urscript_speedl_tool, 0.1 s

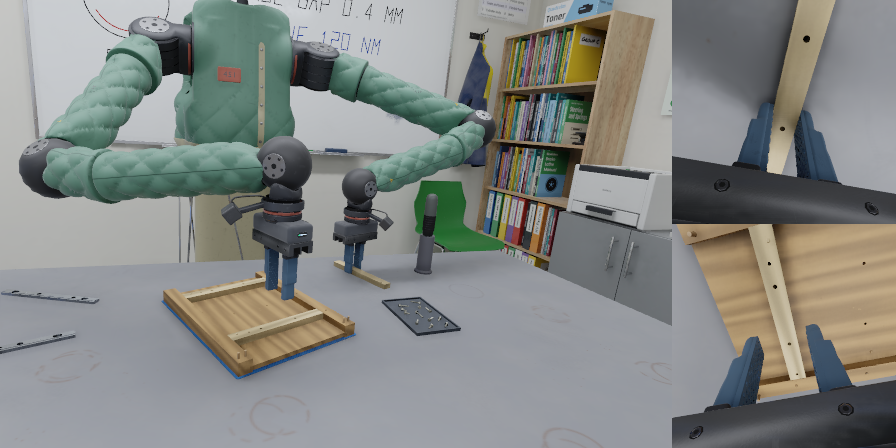R -77 272 657, 0 100 0, -65 0 76, 39. L 68 346 999, 0 100 1, -76 1 -65, 20. Camera 362, 2 23 97, 100 -7 0

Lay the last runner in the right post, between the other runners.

speedl(in_tool([-0.017, -0.004, -0.039, -0.13, -0.51, -0.87]), a=5) # right
rq_move(165) # right
speedl(in_tool([0.000, -0.001, -0.109, 0.00, 0.00, 0.00]), a=5) # left
rq_move(255) # left
